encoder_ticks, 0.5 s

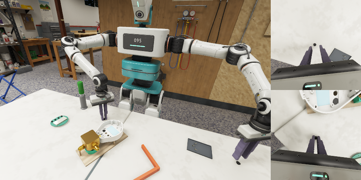R joints 86 26 -118 101 -100 62 29, 409 -108 14, -1 0 -100, 76 -65 -1, 11. L joints 91 72 -120 64 -76 64 19, 420 606 49, 0 0 -100, 51 -86 0, 33. Torso joints 382. Base. Camera 933 280 540, -84 -30 -45, -36 93 4
3032,2339,701,3193,915,2748,2378,11,3079,2872,678,2775,1188,2772,2264,33,382,0,0,2048

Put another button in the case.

3032,2339,701,3193,915,2748,2378,8,3049,2854,680,2743,1210,2754,2260,30,382,0,0,2048
